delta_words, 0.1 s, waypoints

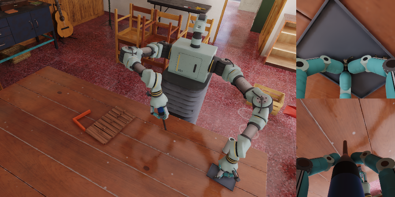R 142 773 787, 30 95 -7, 94 -29 16, 21, tips 0 -19 146, 17 8 146, -17 8 146. L 493 997 574, 0 100 0, -79 0 -61, 9, tips 0 13 131, 11 -6 130, -11 -6 130. Base. Camera 997, 5 64 77, 100 -8 0

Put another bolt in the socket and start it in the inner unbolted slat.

R left 1 up 1 ccw 1 close 15t499519490i470486478m528486481 L right 1 down 3 away 1 tipaway 0 close 9t500497498i496503497m504503497 B500500500
